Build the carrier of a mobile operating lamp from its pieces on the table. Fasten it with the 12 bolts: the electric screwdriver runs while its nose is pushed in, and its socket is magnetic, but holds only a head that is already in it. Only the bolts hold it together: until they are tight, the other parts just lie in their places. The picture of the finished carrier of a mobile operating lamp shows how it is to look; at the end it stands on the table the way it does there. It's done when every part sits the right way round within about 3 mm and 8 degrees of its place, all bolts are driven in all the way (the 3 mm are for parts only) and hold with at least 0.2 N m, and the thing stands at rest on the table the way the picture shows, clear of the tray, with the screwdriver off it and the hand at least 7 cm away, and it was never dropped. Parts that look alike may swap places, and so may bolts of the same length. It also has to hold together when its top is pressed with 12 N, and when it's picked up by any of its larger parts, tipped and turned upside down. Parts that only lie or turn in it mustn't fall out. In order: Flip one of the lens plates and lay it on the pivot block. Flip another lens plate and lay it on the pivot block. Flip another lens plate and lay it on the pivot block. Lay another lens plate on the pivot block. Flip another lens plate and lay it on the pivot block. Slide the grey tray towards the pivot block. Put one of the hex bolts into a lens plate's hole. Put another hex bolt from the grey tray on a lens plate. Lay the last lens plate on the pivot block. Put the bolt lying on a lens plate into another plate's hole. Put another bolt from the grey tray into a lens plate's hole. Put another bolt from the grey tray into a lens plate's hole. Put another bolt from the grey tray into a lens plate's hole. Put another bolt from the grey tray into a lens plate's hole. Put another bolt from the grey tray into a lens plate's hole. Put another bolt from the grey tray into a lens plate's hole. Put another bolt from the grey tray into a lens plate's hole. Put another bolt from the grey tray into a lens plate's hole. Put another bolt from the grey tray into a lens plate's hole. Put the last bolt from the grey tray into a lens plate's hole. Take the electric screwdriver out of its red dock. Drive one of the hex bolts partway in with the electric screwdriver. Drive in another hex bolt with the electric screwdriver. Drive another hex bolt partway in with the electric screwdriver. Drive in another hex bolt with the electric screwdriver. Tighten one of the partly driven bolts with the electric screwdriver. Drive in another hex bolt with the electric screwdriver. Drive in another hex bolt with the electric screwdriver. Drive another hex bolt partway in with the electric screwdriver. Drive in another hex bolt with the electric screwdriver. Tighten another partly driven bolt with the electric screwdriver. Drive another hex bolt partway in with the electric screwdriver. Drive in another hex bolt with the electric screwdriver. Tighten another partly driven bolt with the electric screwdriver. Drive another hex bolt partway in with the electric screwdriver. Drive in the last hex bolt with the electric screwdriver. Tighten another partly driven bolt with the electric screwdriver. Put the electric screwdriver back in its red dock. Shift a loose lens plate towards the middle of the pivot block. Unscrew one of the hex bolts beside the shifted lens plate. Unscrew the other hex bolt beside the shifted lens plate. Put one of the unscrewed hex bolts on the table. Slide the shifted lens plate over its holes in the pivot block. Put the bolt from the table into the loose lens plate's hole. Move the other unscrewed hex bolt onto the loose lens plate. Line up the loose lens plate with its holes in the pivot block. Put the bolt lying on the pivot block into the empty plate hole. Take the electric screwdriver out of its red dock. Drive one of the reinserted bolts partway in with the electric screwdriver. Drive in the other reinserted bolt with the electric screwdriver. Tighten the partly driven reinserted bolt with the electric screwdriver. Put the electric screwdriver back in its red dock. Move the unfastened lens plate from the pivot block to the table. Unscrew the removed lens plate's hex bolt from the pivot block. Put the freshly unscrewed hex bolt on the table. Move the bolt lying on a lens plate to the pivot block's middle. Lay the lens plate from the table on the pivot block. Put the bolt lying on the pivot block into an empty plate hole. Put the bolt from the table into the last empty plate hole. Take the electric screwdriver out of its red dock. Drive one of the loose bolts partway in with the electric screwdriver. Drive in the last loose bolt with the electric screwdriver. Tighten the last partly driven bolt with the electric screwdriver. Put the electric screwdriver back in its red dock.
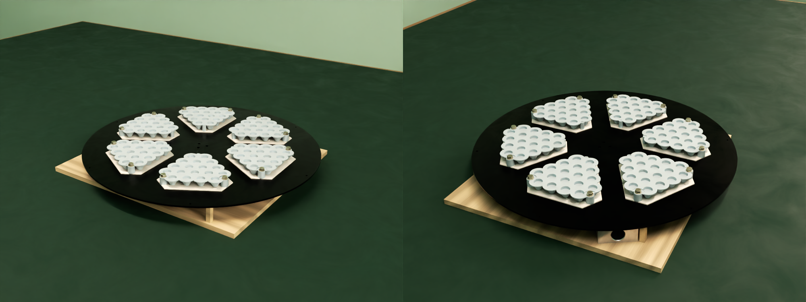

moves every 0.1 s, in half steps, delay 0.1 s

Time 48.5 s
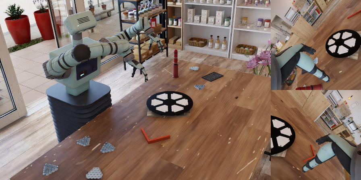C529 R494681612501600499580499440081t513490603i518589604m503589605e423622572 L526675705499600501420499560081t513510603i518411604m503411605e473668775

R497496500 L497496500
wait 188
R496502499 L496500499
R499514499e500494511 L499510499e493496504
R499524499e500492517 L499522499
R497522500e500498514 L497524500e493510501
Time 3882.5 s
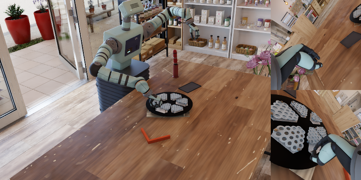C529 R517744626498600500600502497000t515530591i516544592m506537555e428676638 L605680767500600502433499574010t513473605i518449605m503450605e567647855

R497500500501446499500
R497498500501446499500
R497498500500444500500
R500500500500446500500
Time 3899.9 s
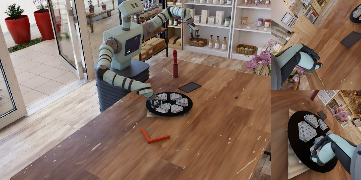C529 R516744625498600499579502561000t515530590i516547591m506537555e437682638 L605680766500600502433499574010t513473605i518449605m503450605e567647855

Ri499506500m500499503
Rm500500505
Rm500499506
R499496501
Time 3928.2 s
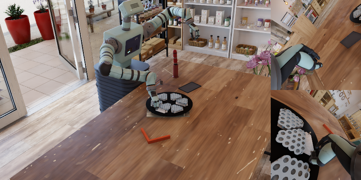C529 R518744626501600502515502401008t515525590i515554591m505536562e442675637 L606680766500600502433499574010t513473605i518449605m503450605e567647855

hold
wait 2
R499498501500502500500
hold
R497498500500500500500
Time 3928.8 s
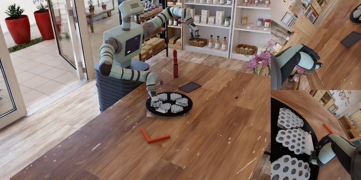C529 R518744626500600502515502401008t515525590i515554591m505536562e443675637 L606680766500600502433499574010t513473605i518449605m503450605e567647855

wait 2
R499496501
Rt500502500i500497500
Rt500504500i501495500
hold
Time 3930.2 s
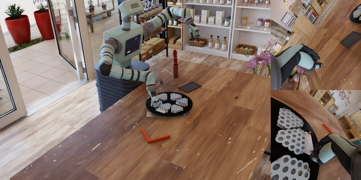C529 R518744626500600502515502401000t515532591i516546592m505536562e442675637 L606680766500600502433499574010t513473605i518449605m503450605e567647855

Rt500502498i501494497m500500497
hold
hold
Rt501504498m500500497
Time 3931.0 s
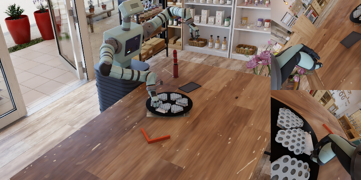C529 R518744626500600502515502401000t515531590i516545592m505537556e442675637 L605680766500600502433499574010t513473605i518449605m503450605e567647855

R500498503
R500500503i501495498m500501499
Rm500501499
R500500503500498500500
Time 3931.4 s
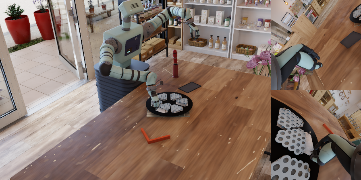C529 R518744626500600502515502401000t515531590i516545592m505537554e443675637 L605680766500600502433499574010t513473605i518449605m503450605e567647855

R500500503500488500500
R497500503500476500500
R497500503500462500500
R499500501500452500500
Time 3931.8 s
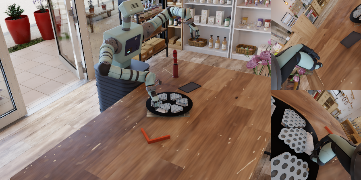C529 R518744626500600501532501405000t515531590i516545592m505538554e439674637 L606680766500600502433499574010t513473605i518449605m503450605e567647855

R499500501500446500500t500504498
R499500501500444500500e473484501
R499500501501446499500
R499498501501446499500
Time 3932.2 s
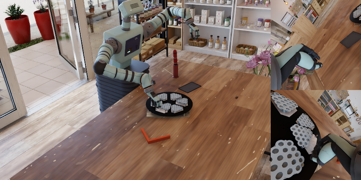C529 R518744626499600501567502426000t515531590i516545592m505538554e433671637 L605680766500600502433499574010t513473605i518449605m503450605e567647855

R496498501500446500500
R496500501500444500500
R496498501500444500500
R496498501501446499500
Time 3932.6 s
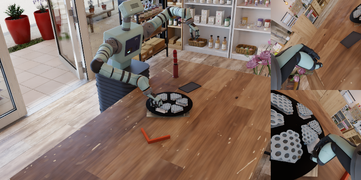C529 R517744626498600501592502460000t515531590i516545592m505538554e430669638 L606680766500600502433499574010t513473605i518449605m503450605e567647855

R497500500501446499500
R497500500500446500500
R497498500500446500500
R497498500500446500500
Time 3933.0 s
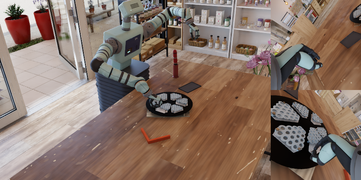C529 R516744626498600500600502500000t515531590i516545592m505538554e431669638 L606680767500600502433499574010t513473605i518449605m503450605e567647855

R497500500501446499500
R499498501501446499500
R499498501500446500500
R499500501500448500500
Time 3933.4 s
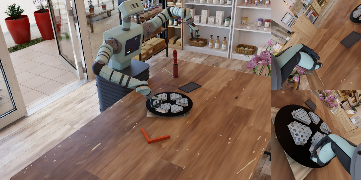C529 R516744626498600499592502540000t515531590i516545592m505538554e434675637 L605680766500600502433499574010t513473605i518449605m503450605e567647855

R500498500500456500500
R499498499500470500500
R497498500500484500500
hold
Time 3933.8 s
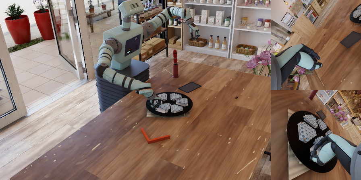C529 R516744626498600499579502561000t515531590i516545592m505538554e438678637 L606680766500600502433499574010t513473605i518449605m503450605e567647855

hold
hold
hold
hold
hold
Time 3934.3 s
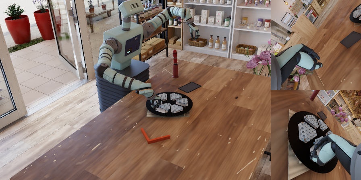C529 R516744626498600499579502561000t515531590i516545592m505538554e438678637 L606680766500600502433499574010t513473605i518449605m503450605e567647855

R500498500
R501498501
R501498501
R501498501
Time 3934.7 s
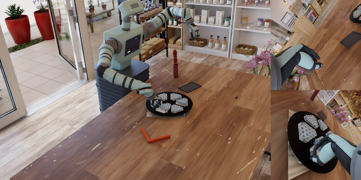C529 R516744626498600499579502561000t515531591i516544592m505538554e438678637 L605680766500600502433499574010t513473605i518449605m503450605e567647855

hold
Ri500497498
hold
hold
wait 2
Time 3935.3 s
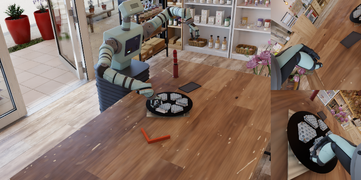C529 R516744626498600499579502561000t515530591i516544592m505538554e438678637 L605680766500600502433499574010t513473605i518449605m503450605e567647855

hold
hold
hold
hold
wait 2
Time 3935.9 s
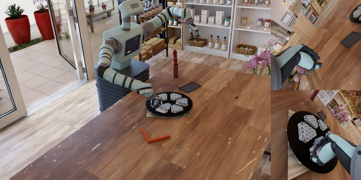C529 R516744626498600499579502561000t515530591i516544592m505538554e438678637 L605680766500600502433499574010t513473605i518449605m503450605e567647855

Rt500503499i500498499
R497498500t500501500i500499500
Rt500499500i500501500
R497498500t500498500i500502500
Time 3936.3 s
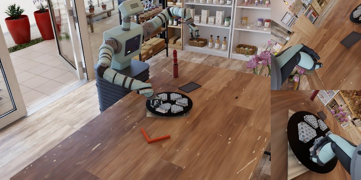C529 R516744625498600499579502561000t515530591i516544592m505538554e438678637 L605680766500600502433499574010t513473605i518449605m503450605e567647855

Rt500497500i500503500
Rt500496500i499504500
Rt500495500i499508500m500499503
Rt500497500m500500505
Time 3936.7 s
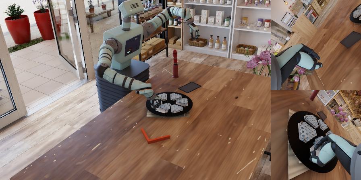C529 R516744625498600499579502561003t515527591i515548592m505538554e438678637 L606680766500600502433499574010t513473605i518449605m503450605e567647855

Rm500499506
Rm500500505
hold
Rm500500502
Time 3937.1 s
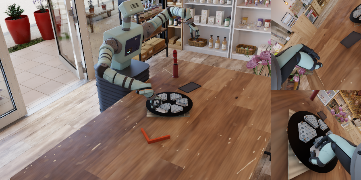C529 R516744625498600499579502561008t515525591i515554592m505537560e438678637 L606680766500600502433499574010t513473605i518449605m503450605e567647855

hold
Rm500500501
hold
hold
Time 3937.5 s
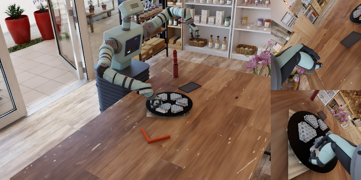C529 R516744625498600499579502561008t515525591i515554592m505537562e438678637 L605680766500600502433499574010t513473605i518449605m503450605e567647855

hold
hold
hold
R499498501500514500500
R497498500500532500500e486484500
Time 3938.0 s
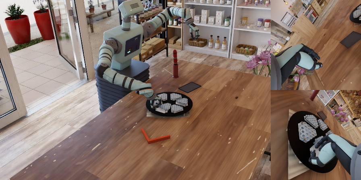C529 R516744625498600499582502557008t515525591i515554592m505537562e437678637 L606680766500600502433499574010t513473605i518449605m503450605e567647855

R497498500500552500500
R497496500499570499500
R497498500499578499500
R499498501500578500500
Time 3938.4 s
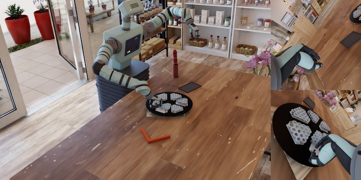C529 R516744625498600500599502512008t515525591i515554592m505537562e431670637 L605680766500600502433499574010t513473605i518449605m503450605e567647855

R497496503500578500500
R497496503500576500500
R499496501499578499500
R499494499499582499500
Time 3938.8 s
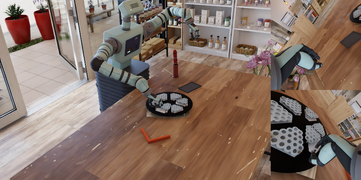C529 R516744626498600502589503455008t515525591i515554592m505537562e431667638 L606680766500600502433499574010t513473605i518449605m503450605e567647855

R499494499499582499500
R497496500497582500500
R497498500497582500500e548516495
R497498500499582501500
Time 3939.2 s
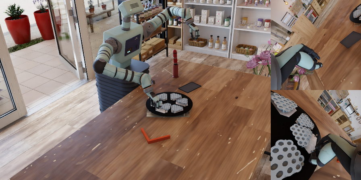C529 R517744626500600502546502411008t515525591i515554592m505537562e437670637 L605680766500600502433499574010t513473605i518449605m503450605e567647855

R499496501499570501500
R497494500499554501500
R497496500500534503500
hold
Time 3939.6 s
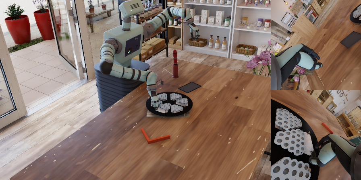C529 R518744626501600502505502400008t515525591i515554592m505537562e445672637 L606680766500600502433499574010t513473605i518449605m503450605e567647855

hold
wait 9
Ri500499500
Rt500505500i501495500
hold
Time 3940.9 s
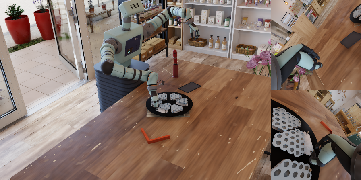C529 R518744626500600502505502400007t515525591i515553592m505537562e446673637 L606680766500600502433499574010t513473605i518449605m503450605e567648855

R499498501i501495500
Ri500495500
Ri500495500
R499496501t500502500i500495500
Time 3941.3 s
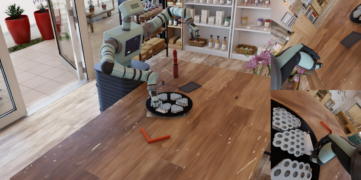C529 R518744626500600502505502400000t515530591i516547592m505537562e446673637 L606680766500600502433499574010t513473605i518449605m503450605e567648855

Rt500503500i501496499
Rt500504500i500499499
Rt500504500i500500499
Rt500501499i500497498
Rt500503497i501494497m500500498
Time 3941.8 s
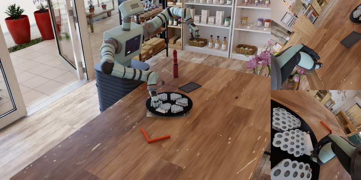C529 R518744626500600502505502400000t515532591i515546592m505537562e446673637 L605680766500600502433499574010t513473605i518449605m503450605e567647855

Rm500500497
hold
Rm500500497
hold
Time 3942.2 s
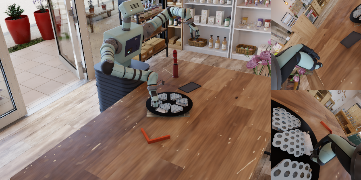C529 R518744626500600502505502400000t515531590i516545592m506537559e446673637 L605680766500600502433499574010t513473605i518449605m503450605e567648855

R500500503m500500497
hold
Rt501504498m500500497
R499500501500494500500
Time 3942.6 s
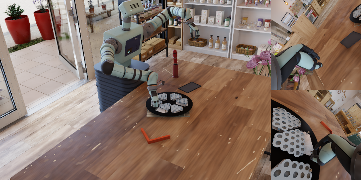C529 R518744626500600502505502400000t514531590i516545592m506537556e446673637 L605680766500600502433499574010t513473605i518449605m503450605e567648855

R499500501500484500500
R497500503500470500500m500501499
R499500501500456500500
R499500501500450500500i501495498
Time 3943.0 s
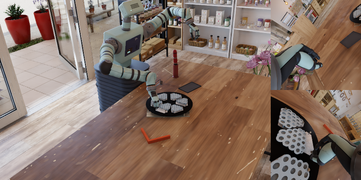C529 R518744626500600502526502403000t515531590i516545592m506538554e441672637 L606680766500600502433499574010t513473605i518449605m503450605e567648855

R499498504500448500500
R500498503500446500500e472488503
R499498501501448499500
R496498501500448497500
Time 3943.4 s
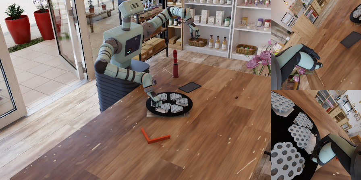C529 R517744626499600502561502421000t515531590i516545592m506538554e435670637 L606680766500600502433499574010t513473605i518449605m503450605e567647855

R497498500499448499500
R497500500500448500500
R499498501500448500500
R497498500500448500500
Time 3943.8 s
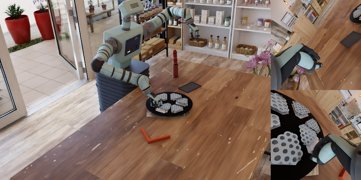C529 R517744626498600501587502451000t515531590i516545592m506538554e431668638 L606680766500600502433499574010t513473605i518449605m503450605e567647855

R497500500501448499500
R497500500501448499500
R496498499500448500500
R496500499500448500500
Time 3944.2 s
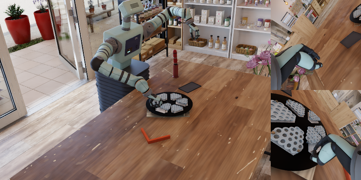C529 R516744626498600500599502489000t515531590i516545592m506538554e431666638 L606680766500600502433499574010t513473605i518449605m503450605e567647855

R497500500500448500500
R497500500500448500500
R497500497500448500500
R497500500501448499500
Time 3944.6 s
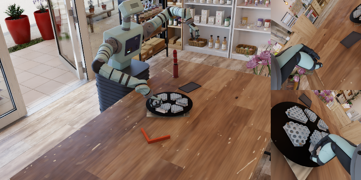C529 R516744626498600499596502528000t515531590i516545592m506538554e433672637 L606680767500600502433499574010t513473605i518449605m503450605e567647855

R497500500501448499500
R497498500500454500500e531518498
R497498500500466500500
R497498500500478500500
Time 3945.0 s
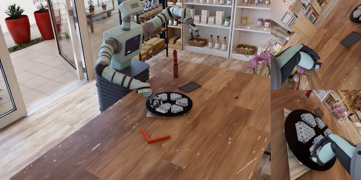C529 R516744625499600499582501558000t515531590i516545592m506538554e438676637 L606680766500600502433499574010t513473605i518449605m503450605e567648855

hold
hold
hold
hold
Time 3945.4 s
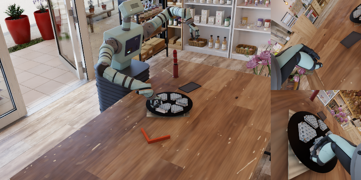C529 R516744625499600499579501561000t515531590i516545592m506538554e438676637 L606680766500600502433499574010t513473605i518449605m503450605e567647855

hold
hold
hold
R500500500
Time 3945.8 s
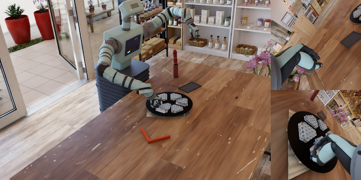C529 R516744625499600499579501561000t515531590i516545592m506538554e438676637 L606680766500600502433499574010t513473605i518449605m503450605e567647855

hold
hold
hold
hold
hold
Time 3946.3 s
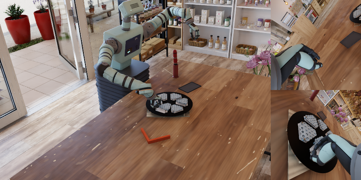C529 R516744625499600499579502561000t515531590i516545592m506538554e439676637 L606680766500600502433499574010t513473605i518449605m503450605e567647855

hold
hold
hold
hold
hold
